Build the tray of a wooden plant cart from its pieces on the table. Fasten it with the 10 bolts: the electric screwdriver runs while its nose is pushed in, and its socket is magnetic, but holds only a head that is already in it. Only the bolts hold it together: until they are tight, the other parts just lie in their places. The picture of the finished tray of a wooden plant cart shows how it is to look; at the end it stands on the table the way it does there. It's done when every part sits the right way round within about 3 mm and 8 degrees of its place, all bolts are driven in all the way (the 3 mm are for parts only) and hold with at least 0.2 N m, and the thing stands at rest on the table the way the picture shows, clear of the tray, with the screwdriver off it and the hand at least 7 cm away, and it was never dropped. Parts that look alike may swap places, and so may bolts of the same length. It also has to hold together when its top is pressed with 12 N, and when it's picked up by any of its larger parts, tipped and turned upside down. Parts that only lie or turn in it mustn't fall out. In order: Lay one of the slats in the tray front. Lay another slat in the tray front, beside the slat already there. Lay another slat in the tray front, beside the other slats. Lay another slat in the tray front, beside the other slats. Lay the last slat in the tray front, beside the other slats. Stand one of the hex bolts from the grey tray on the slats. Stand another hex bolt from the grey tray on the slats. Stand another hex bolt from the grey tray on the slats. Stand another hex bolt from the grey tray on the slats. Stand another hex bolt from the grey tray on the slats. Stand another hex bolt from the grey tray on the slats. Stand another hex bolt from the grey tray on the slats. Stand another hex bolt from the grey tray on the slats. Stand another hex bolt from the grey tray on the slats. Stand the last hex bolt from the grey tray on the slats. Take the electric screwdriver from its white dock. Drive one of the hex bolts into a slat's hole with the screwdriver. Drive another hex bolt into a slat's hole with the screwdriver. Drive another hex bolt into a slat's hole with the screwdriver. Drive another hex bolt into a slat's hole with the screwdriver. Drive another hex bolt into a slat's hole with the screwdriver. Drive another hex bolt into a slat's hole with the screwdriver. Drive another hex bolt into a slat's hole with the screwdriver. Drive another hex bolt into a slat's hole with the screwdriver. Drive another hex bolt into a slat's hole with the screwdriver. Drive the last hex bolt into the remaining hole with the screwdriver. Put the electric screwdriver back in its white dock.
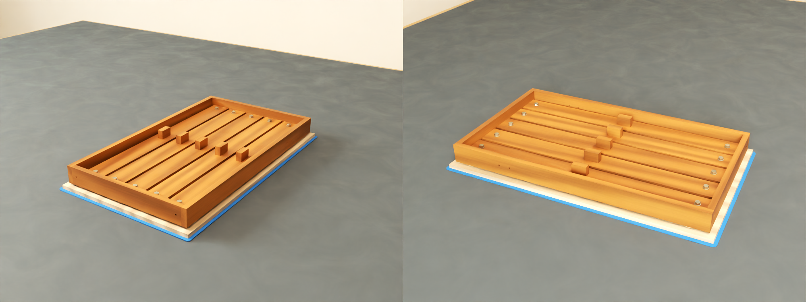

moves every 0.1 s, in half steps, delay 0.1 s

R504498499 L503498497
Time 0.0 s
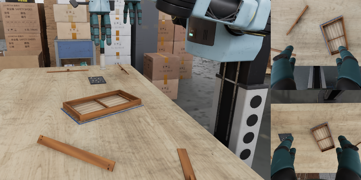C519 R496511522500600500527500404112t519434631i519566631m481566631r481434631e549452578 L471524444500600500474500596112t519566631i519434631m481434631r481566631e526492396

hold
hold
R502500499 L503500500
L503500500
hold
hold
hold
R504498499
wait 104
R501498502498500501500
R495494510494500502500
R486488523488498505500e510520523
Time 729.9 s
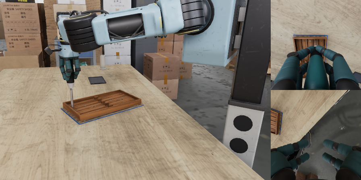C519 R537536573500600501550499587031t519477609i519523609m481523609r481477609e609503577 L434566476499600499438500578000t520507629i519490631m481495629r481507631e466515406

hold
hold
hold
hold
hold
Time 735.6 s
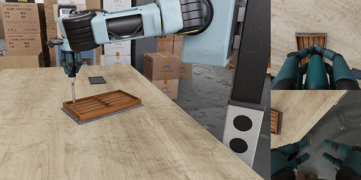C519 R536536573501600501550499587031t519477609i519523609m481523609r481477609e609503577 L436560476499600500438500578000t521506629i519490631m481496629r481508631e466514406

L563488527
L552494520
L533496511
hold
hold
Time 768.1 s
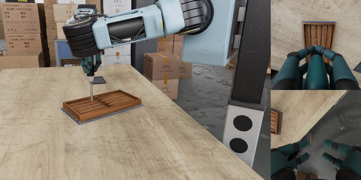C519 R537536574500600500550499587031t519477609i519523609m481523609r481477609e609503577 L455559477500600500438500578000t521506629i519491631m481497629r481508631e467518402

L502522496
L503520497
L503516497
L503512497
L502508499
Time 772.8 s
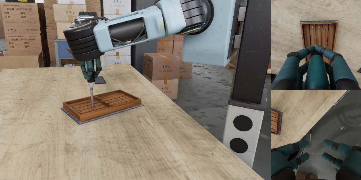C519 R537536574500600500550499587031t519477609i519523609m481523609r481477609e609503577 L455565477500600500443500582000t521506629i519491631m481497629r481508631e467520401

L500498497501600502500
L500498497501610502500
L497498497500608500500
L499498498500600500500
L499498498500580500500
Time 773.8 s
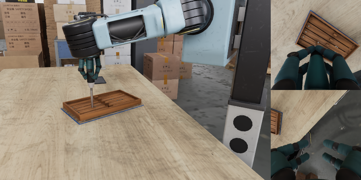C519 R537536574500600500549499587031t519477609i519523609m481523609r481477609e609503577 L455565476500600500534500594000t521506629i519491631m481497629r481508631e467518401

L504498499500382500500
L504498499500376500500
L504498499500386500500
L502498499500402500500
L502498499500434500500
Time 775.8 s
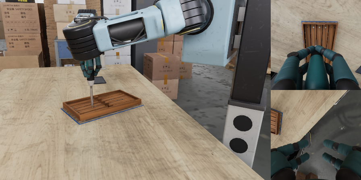C519 R537536574500600500549499587031t519477609i519523609m481523609r481477609e609503577 L455562477500600500438500578000t521506629i519491631m481497629r481508631e467519401

L507472505
L505482503
hold
hold
hold
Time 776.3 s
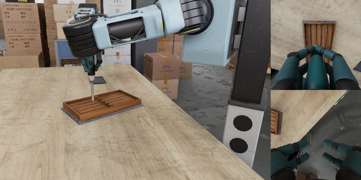C519 R537536574500600500550499587031t519477609i519523609m481523609r481477609e609503577 L456558477500600500438500578000t521506629i519491631m481497629r481508631e467518403

L503496497
hold
hold
hold
hold
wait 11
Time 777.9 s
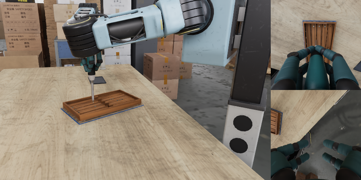C519 R537536574500600500550499587031t519477609i519523609m481523609r481477609e609503577 L456557477500600500438500578000t521506629i519491631m481497629r481508631e467518403

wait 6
L499498490
L494498478
L487496455
L480494432
L475496413
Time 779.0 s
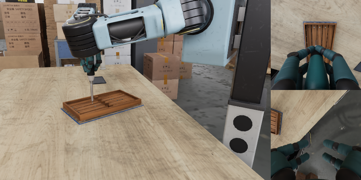C519 R537536574500600500550499587031t519477609i519523609m481523609r481477609e609503577 L455557475500600500438500578000t521506629i519491631m481497629r481508631e467517400

L471498406
L476498418
L483496438
L491496463
hold
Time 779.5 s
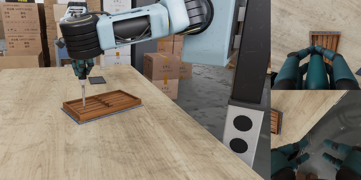C519 R537536573500600500550499587031t519477609i519523609m481523609r481477609e609503577 L450557460500600500438500578000t521506629i519491631m481497629r481508631e470516386

hold
hold
hold
hold
hold
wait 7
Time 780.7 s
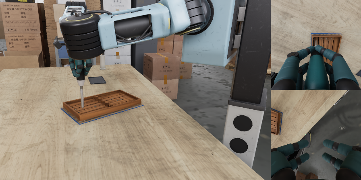C519 R537536573500600501550499587031t519477609i519523609m481523609r481477609e609503577 L449557457500600500438500578000t521506629i519491631m481497629r481508631e470515385

hold
hold
hold
hold
hold
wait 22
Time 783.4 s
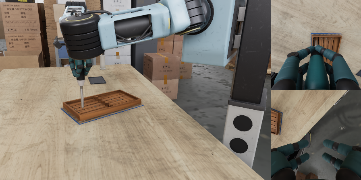C519 R537536573500600501550499587031t519477609i519523609m481523609r481477609e609503577 L449557457500600500438500578000t521506629i519491631m481497629r481508631e470515385

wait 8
L500502497
L496508495498500501500
L495514494
L496516493
L499516496
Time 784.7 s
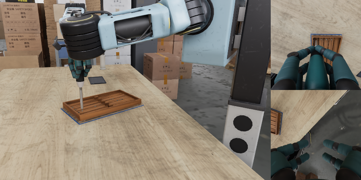C519 R537536573500600501550499587031t519477609i519523609m481523609r481477609e609503577 L448559457500600499438501578000t521506629i519491631m481497629r481508631e470516385

L502514496
L503510497
L502508499
L502504499
hold
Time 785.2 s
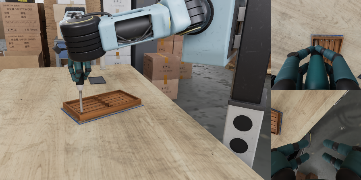C519 R537536573500600501550499587031t519477609i519523609m481523609r481477609e609503577 L448562457500600499438501578000t521506629i519491631m481497629r481508631e471517384

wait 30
L504498499
hold
hold
hold
hold
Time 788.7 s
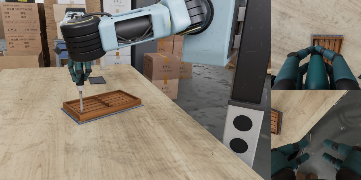C519 R537536573500600501550499587031t519477609i519523609m481523609r481477609e609503577 L448562457500600499438501578000t521506629i519491631m481497629r481508631e471517384

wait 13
L503500500
L503502500
L503506500
L502508499
L502510499
hold
hold
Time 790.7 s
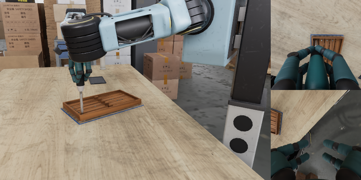C519 R537536573500600501550499587031t519477609i519523609m481523609r481477609e609503577 L449563457500600499438501578000t521506629i519491631m481497629r481508631e471517384

hold
hold
hold
hold
hold
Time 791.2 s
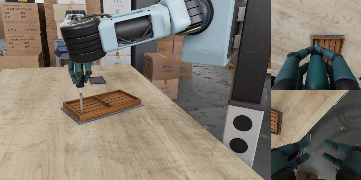C519 R536536573501600501549499587031t519477609i519523609m481523609r481477609e609503577 L449564457500600499438501578000t521506629i519491631m481497629r481508631e471518384

hold
L502502499
L502506499
L502510499
L502512499
hold
L502508499
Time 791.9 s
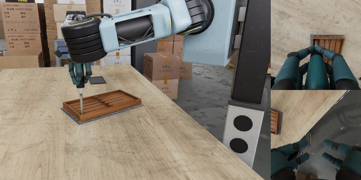C519 R537536573500600501550499587031t519477609i519523609m481523609r481477609e609503577 L449565457500600499438501578000t521506629i519491631m481497629r481508631e471518384

hold
hold
L502508499
hold
hold
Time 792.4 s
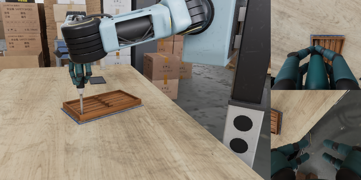C519 R537536573500600501550499587031t519477609i519523609m481523609r481477609e609503577 L449565457500600499438501578000t521506629i519491631m481497629r481508631e471518384

hold
hold
hold
hold
L502508499
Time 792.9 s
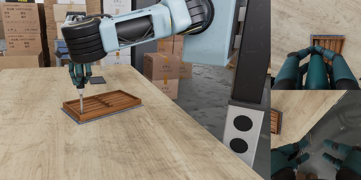C519 R537536573500600501550499587031t519477609i519523609m481523609r481477609e609503577 L449565457500600499438501578000t521505629i519491631m481497629r481508631e471518384

hold
hold
hold
hold
hold
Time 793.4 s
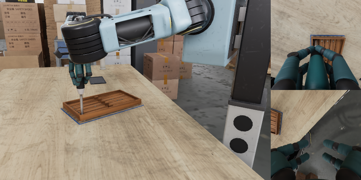C519 R537536573500600501550499587031t519477609i519523609m481523609r481477609e609503577 L449565457500600499438501578000t521505629i519491631m481497629r481508631e471518384

hold
L502508499
hold
hold
hold
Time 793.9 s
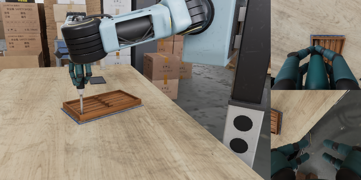C519 R537536573500600501549499587031t519477609i519523609m481523609r481477609e609503577 L449566457500600499438501578000t521505629i519491631m481497629r481508631e471518384

hold
hold
L502508499
hold
hold
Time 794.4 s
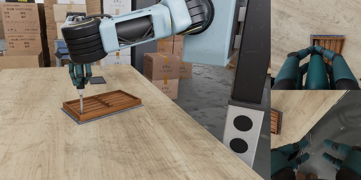C519 R537536573500600501550499587031t519477609i519523609m481523609r481477609e609503577 L449566457500600499438501578000t521505629i519491631m481497629r481508631e471518384

hold
hold
hold
L502508499
hold
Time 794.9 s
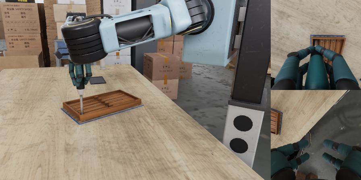C519 R537536573500600501550499587031t519477609i519523609m481523609r481477609e609503577 L449566457500600499438501578000t521505629i519491631m481497629r481508631e471518384

hold
hold
hold
hold
L500508497
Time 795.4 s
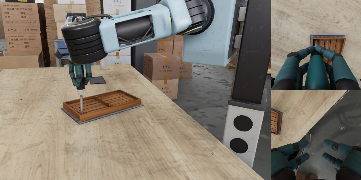C519 R537536573500600501550499587031t519477609i519523609m481523609r481477609e609503577 L449566457500600499438501578000t521505629i519491631m481497629r481508631e471518384

hold
hold
hold
hold
Lm500511494
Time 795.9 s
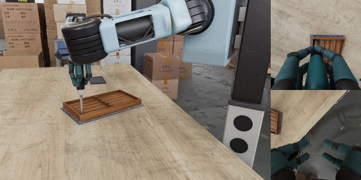C519 R537536573500600501550499587031t519477609i519523609m481523609r481477609e609503577 L449566457500600499437501578000t521505629i519491631m481497628r481508631e471518384

hold
hold
hold
hold
Le507532505
hold
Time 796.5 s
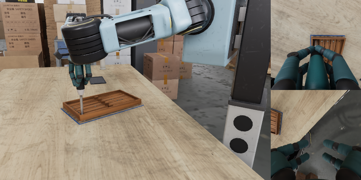C519 R537536573500600501550499587031t519477609i519523609m481523609r481477609e609503577 L449566457500600499438501578000t521505629i519491631m481497629r481508631e471518384

L502506499
L502500499
L502494499
L503490497
L502486499
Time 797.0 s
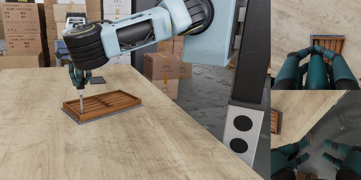C519 R537536573500600500549499587031t519477609i519523609m481523609r481477609e609503577 L449566457500600499438501578000t521505629i519491631m481497629r481508631e472522385

L502484499
L502482499
hold
L503490500
hold
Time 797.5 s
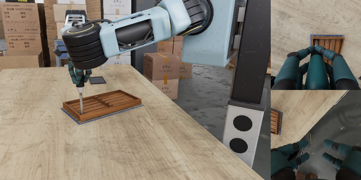C519 R537536573500600501550499587031t519477609i519523609m481523609r481477609e609503577 L449564457500600499438501578000t521505629i519491631m481497629r481508631e472521385

hold
hold
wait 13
L503496497
L503486497
L504476502
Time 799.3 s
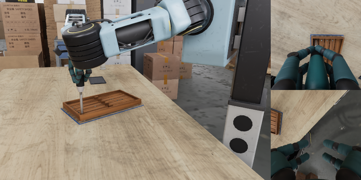C519 R537536573500600501550499587031t519477609i519523609m481523609r481477609e609503577 L449563457500600499438501578000t521505629i519491631m481497629r481508631e471521385

L508468515
L516464534
L527470561e479488555
L536478583e475484572
L540486595e473476579
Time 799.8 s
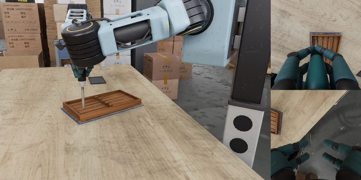C519 R536536573501600501550499587031t519477609i519523609m481523609r481477609e609503577 L450558461500600499438501578000t521505629i519491631m481497629r481508631e470520389

L539492590
L533494574502500499500
L526496554
L518498532
hold
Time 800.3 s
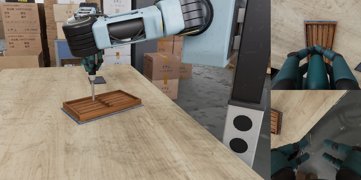C519 R537536574500600500549499587031t519477609i519523609m481523609r481477609e609504577 L457557478500600499438501578000t521506629i519491631m481497629r481508631e466517403

hold
hold
hold
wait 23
L499502496
L498510494
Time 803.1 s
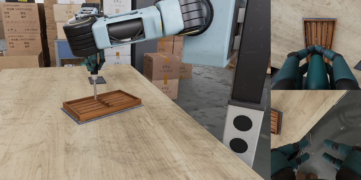C519 R537536574500600500550499587031t519477609i519523609m481523609r481477609e609504577 L458557480501600499438501578000t521506629i519491631m481497629r481508631e466518405

L496518493
L498522494
L499524496
L502522496
L502518496
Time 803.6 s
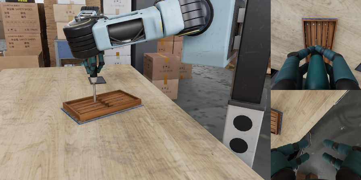C519 R537536574500600500550499587031t519477609i519523609m481523609r481477609e609504577 L458561479501600499438501578000t521506629i519491631m481497629r481508631e467519404

L500514497
L500510497
L500508497
L502506499
L502506499
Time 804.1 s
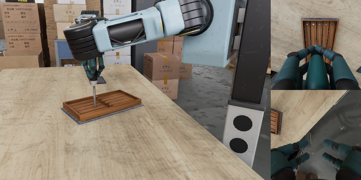C519 R537536574500600500550499587031t519477609i519523609m481523609r481477609e609504577 L458564479501600499438501578000t521506629i519491631m481497629r481508631e467520404

hold
hold
hold
hold
hold
